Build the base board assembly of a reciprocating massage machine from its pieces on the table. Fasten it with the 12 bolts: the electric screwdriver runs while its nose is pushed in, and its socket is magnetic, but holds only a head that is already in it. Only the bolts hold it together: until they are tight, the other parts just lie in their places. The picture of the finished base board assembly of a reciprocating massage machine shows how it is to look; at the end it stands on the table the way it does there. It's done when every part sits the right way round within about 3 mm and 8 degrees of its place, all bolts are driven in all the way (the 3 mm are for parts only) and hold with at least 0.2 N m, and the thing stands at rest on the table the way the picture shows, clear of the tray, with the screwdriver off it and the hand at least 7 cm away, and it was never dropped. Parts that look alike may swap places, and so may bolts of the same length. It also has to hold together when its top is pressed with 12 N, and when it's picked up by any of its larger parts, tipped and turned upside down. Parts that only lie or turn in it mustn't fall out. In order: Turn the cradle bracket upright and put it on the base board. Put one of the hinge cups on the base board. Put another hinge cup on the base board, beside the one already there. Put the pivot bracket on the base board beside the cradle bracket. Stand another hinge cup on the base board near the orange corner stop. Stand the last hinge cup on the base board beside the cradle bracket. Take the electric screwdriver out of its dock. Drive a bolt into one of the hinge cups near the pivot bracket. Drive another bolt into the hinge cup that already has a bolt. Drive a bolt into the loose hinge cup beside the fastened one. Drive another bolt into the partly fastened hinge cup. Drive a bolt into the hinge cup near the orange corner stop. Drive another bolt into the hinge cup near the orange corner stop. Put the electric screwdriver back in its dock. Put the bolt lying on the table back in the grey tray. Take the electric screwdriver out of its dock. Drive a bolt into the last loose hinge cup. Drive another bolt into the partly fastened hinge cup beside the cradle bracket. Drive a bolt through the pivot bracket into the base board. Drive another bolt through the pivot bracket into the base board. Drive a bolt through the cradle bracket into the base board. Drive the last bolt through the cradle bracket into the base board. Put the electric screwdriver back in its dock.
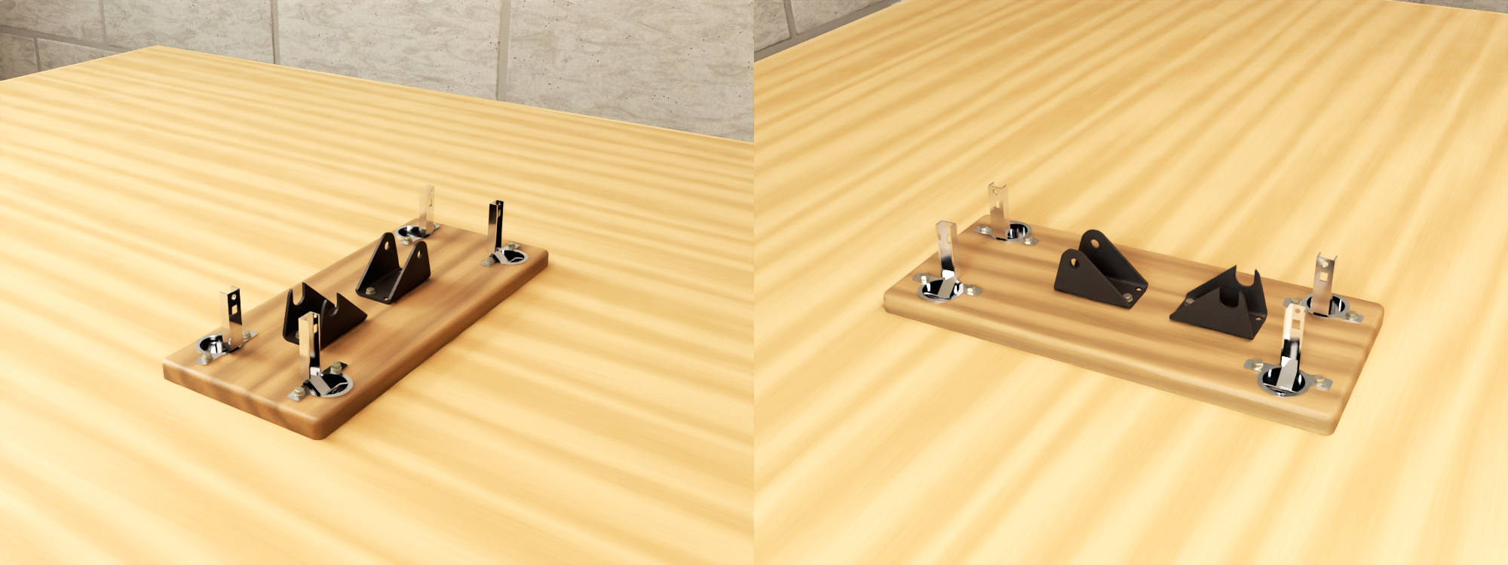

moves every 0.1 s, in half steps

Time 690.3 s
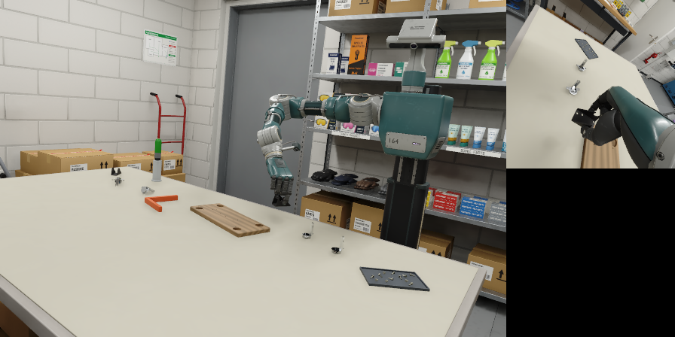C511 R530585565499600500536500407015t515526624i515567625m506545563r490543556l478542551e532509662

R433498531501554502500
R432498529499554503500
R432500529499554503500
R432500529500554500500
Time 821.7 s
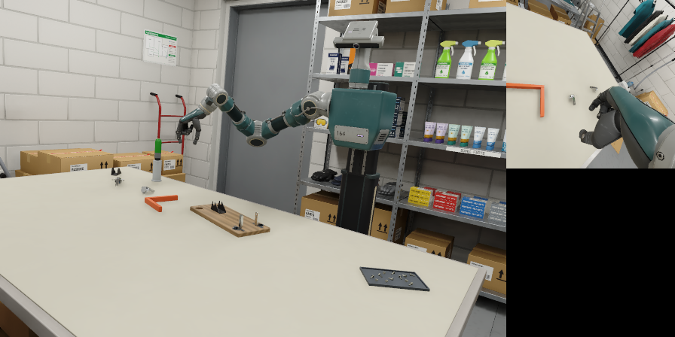C511 R437552644499600501400499501027t515518624i515576626m506544574r490540566l479539559e508544700

B500476500
B500472500
B500468500
B501465500
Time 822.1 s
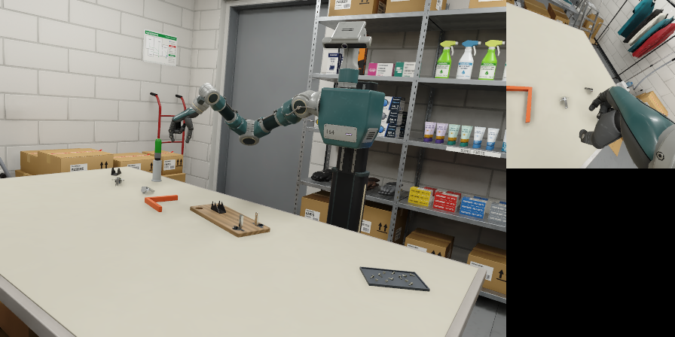C511 R427552651499600501400499501027t515518624i515576626m506544574r490540566l479539559e499544707

R503498501 B501462500
B500460500
B500457500
B500455499
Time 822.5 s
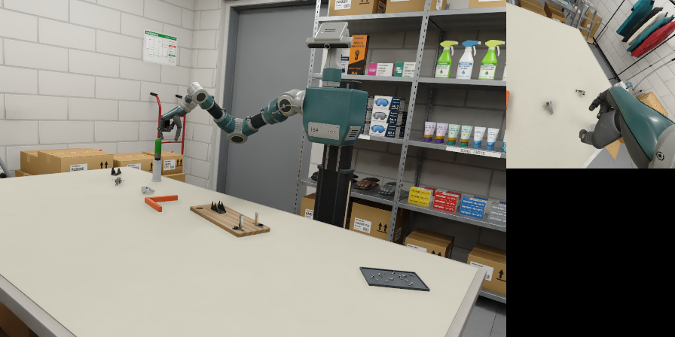C511 R415552660499600501400499501027t515518624i515576626m506544574r490540566l479539559e485544717

B500453499
B500452500
B500451500
B500451500
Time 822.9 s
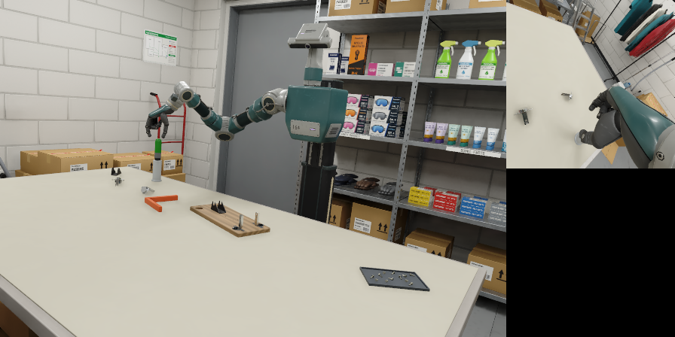C511 R397552674499600501400499501027t515518624i515576626m506544574r490540566l479539559e468544730

B501451500
B501451500
B500451500
B500452500
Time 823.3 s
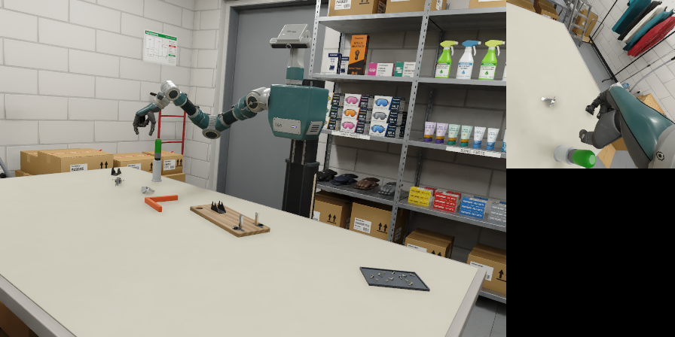C511 R379552687499600501400499501027t515518624i515576626m506544574r490540566l479539559e451543743

B500454500
B500456500
B500458500
B501460500
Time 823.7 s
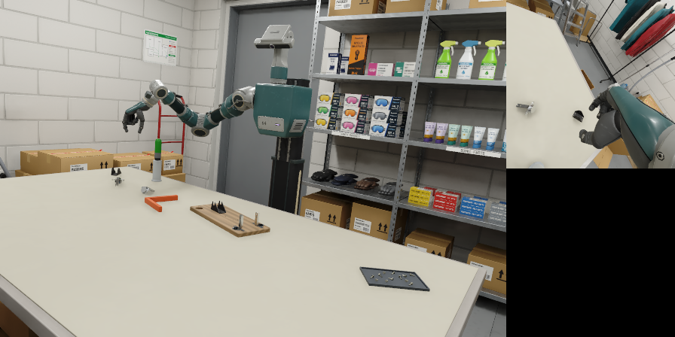C511 R364552699499600501400499501027t515518624i515576626m506544574r490540566l479539559e435543755

B501463500
B500466500
B500470500
B500474500
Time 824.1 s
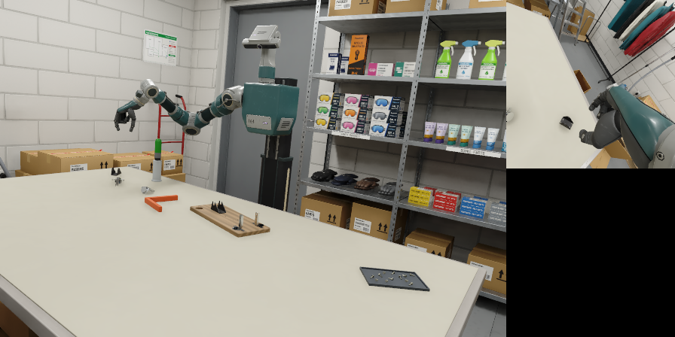C511 R353552707499600501400499501027t515518624i515576626m506544574r490540566l479539559e423543764

B500477500
B500481500
B500486500
B500490500
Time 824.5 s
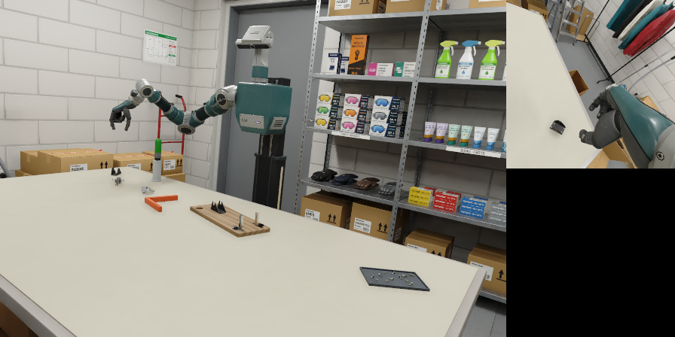C511 R345552714499600501400499501027t515518624i515576626m506544574r490540566l479539559e416543769

B500494500
hold
hold
hold
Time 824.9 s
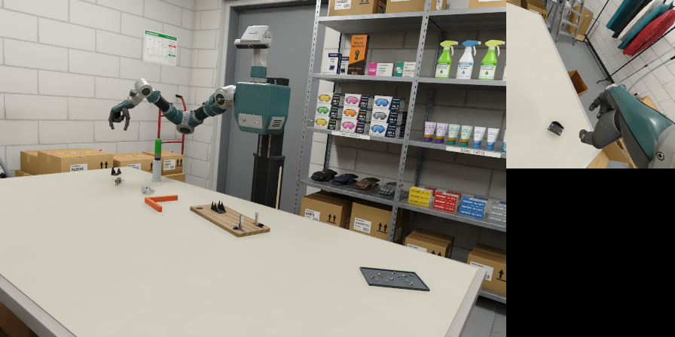C511 R344552714499600501400499501027t515518624i515576626m506544574r490540566l479539559e415543770

hold
hold
hold
hold
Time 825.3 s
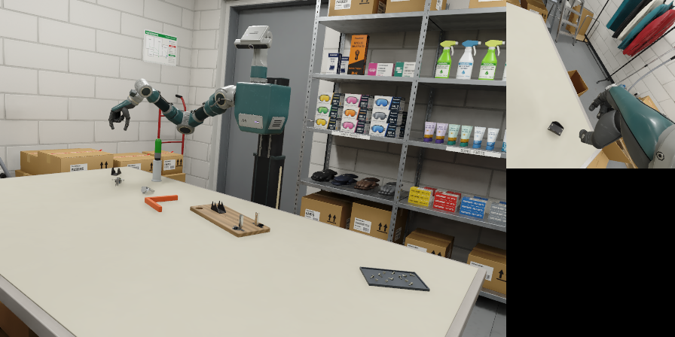C511 R344552714499600501400499501027t515518624i515576626m506544574r490540566l479539559e415543770

hold
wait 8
R503502501
R503510501
R503522501
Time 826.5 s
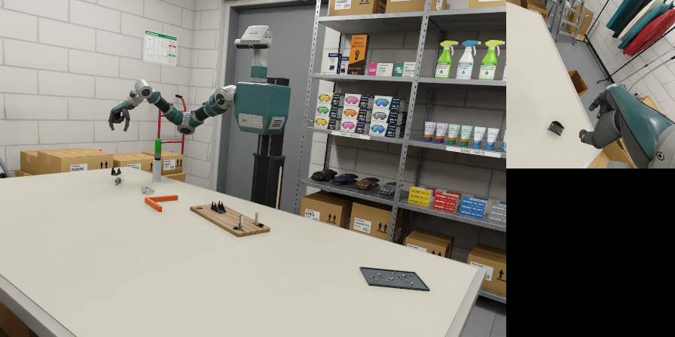C511 R344554715499600501400499501027t515518624i515576626m506544574r490540566l479539559e416544770

R502538499
R502550499
R503556501
R503558501
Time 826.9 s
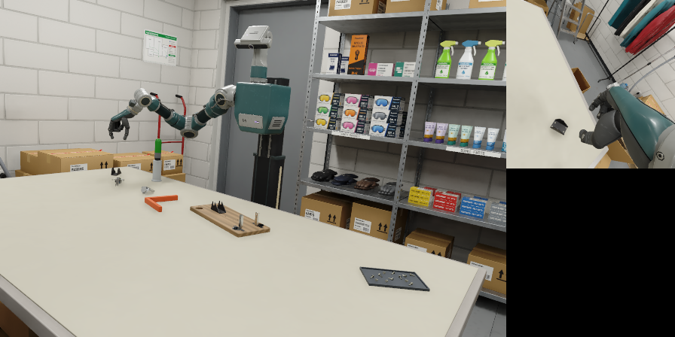C511 R343565715499600501400499501027t515518624i515576626m506544574r490540566l479539559e420549771

R503560501
R504560498
R503560501e521518504
R503558501
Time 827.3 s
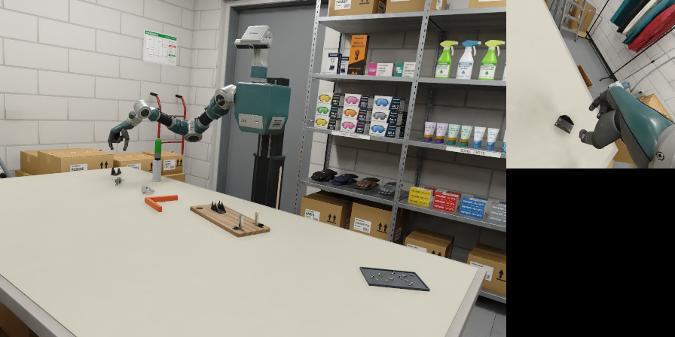C511 R343578715499600501400499501027t515518624i515576626m506544574r490540566l479539559e424554771

R503556501
R503548501
R502534499
R502518499
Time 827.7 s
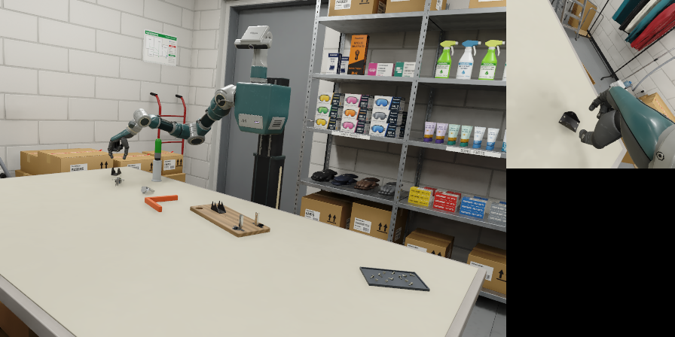C511 R343588715499600501400499501027t515518624i515576626m506544574r490540566l479539559e428557771

hold
hold
hold
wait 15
R502502499
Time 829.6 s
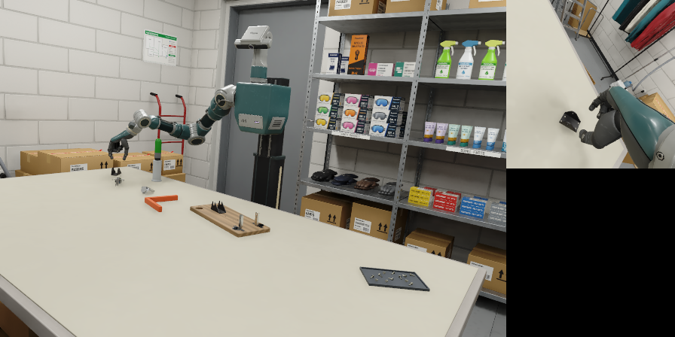C511 R343588715499600501400499501027t515518624i515576626m506544574r490540566l479539559e428557770

R500508496
R501518491
R499532487
R499542487500502500500
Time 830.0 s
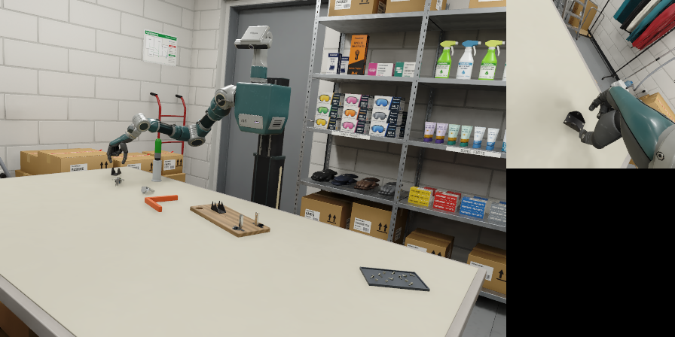C511 R343594713500600501400500501027t515518624i515576626m506544574r490540566l479539559e428559769

R498542490
R499538494e504506494
R503530497
R502522499
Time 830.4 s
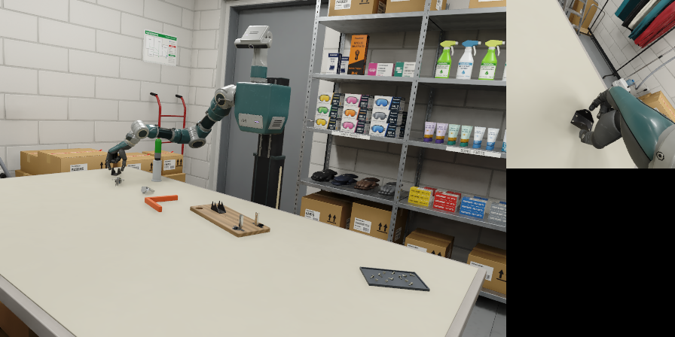C511 R342602712500600501400500502027t515518624i515576626m506544574r490540566l479539559e429561767

R503514501
R502504499
R502500499
hold
hold
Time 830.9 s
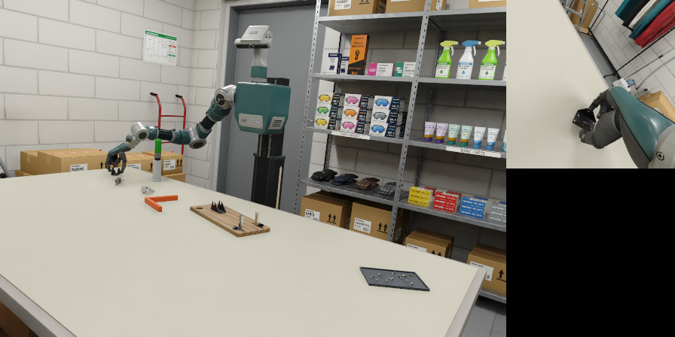C511 R342603712500600501400500502027t515518624i515576626m506544574r490540566l479539559e429561767

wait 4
Rt500504500i500496500
Rt500505500i500495500
Rt500505500i500495500
Rt500504500i500495500
Rt500504500i500495500
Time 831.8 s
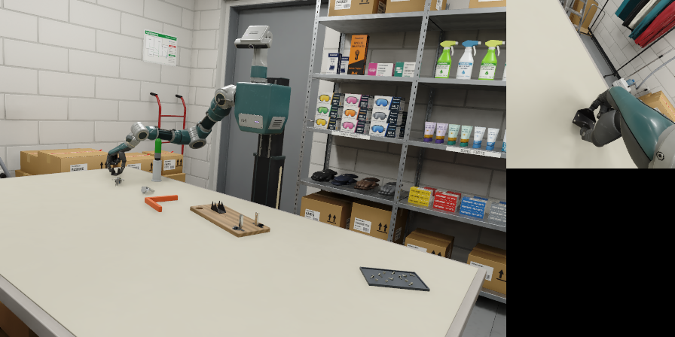C511 R342603712500600501400500502019t515523624i515571626m506543574r490540566l479539559e429561767

Rt500504500i500494500
Rt500499500i500494500
Rt500501500i500499500
Rt500505499i500495499m500500499
